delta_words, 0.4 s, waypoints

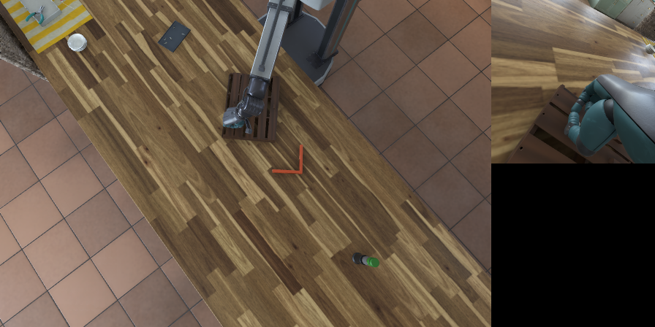R -70 1381 459, 17 98 -4, -98 17 9, 0, tips 18 43 103, 20 54 103, 7 33 76, -8 29 69, -18 30 62. Base. Camera 1434, -2 98 21, 100 2 0

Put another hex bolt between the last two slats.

R down 1 near 5 tipaway 0 open 1t500503498i501497498m500500498r500500499l501501499 B500500500
